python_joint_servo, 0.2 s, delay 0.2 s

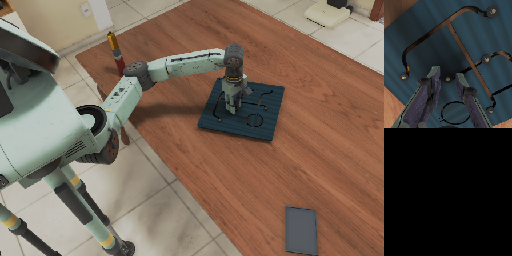R joints -46 82 78 92 -82 -102 -136, 776 11 48, 0 1 -100, 100 3 0, 28. Torso joints 610. Base. Camera 178 -699 1014, 31 57 -76, 80 -58 -11
arm.servo_j([-0.802, 1.431, 1.370, 1.607, -1.431, -1.776, -2.377])
arm.gripper.move(0.028)
torso.move(0.610)
base.move(0.000, 0.000, 0.000)

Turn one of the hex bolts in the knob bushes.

arm.servo_j([-0.801, 1.429, 1.380, 1.598, -1.436, -1.766, -2.209])
torso.move(0.616)
